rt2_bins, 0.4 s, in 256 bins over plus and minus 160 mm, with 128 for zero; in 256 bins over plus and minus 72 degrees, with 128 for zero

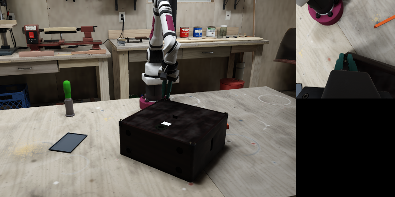R 258 -24 157, -33 2 -95, 61 77 -19, 10. Camera 1333 -389 553, -91 24 -34, 26 97 0

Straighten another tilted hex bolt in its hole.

0 128 128 127 128 128 128 223
